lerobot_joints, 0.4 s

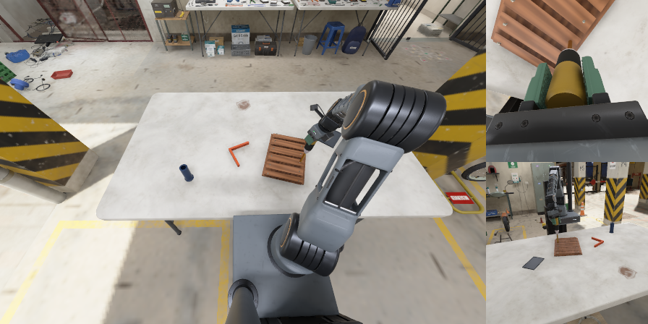R joints 26 24 107 19 41 113, 496 -167 217, 22 12 -97, 47 -88 0, 38. Torso joints 519. Base. Camera 10 165 774, 55 -2 -83, -3 -100 0
{"j1.pos": 26.0, "j2.pos": 24.0, "j3.pos": 107.2, "j4.pos": 18.6, "j5.pos": 41.1, "j6.pos": 113.0, "grip.pos": 40, "t1.pos": 518.6, "forward.pos": 0.0, "left.pos": 0.0, "turn_left.pos": 0.0}

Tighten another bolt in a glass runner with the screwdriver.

{"j1.pos": 25.8, "j2.pos": 24.4, "j3.pos": 107.2, "j4.pos": 17.9, "j5.pos": 40.8, "j6.pos": 113.8, "grip.pos": 30, "t1.pos": 518.4, "forward.pos": 0.0, "left.pos": 0.0, "turn_left.pos": 0.0}
